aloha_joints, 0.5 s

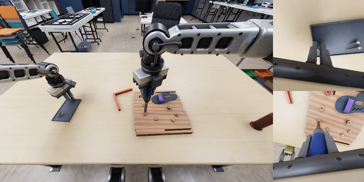R joints 99 25 -95 108 -83 86 52, 385 -46 949, 2 1 -100, 50 -86 0, 32. L joints 94 54 -123 75 -79 62 84, 487 397 787, 0 0 -100, -92 39 0, 9. Torso joints 375. Base. Head 0 47. Camera 120 0 1248, 68 0 -73, 0 -100 0
[1.635, 0.945, -2.152, 1.305, -1.375, 1.076, 1.466, 0.08, 1.733, 0.440, -1.652, 1.889, -1.447, 1.504, 0.916, 0.29, 0.375, 0.000, 0.000, 0.000, 0.000, 0.819]

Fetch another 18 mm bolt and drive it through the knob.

[1.616, 0.936, -2.152, 1.292, -1.375, 1.060, 1.463, 0.00, 1.734, 0.440, -1.651, 1.889, -1.446, 1.506, 0.916, 0.20, 0.375, 0.000, 0.000, 0.000, 0.000, 0.819]
